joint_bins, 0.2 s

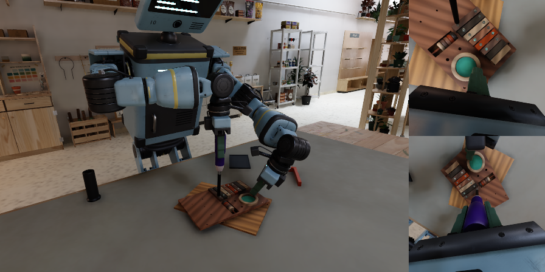R joints 105 18 -87 93 -96 91 12, 482 -41 197, 0 0 -100, 89 -46 0, 34. L joints 87 -7 -58 13 75 -97 -134, 540 61 44, -47 -25 -85, -48 88 0, 0. Torso joints 456. Base. Camera 1022 -445 472, -80 51 -31, 55 83 -3

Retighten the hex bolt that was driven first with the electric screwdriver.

129 129 127 131 129 128 89 47 128 128 128 127 128 128 128 0 128 128 128 128
